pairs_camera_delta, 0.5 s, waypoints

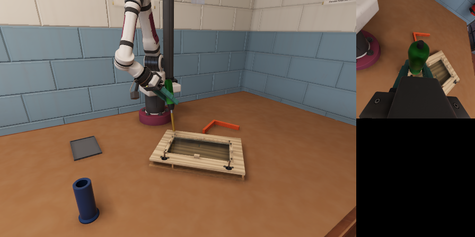R -23 -68 790, 64 52 57, 65 4 -76, 31. Camera 426, 2 -91 -40

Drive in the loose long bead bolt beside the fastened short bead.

position x=+18 y=-7 z=+1 rotation rx=+2.6 ry=-22.8 rz=+3.8 grip=-31
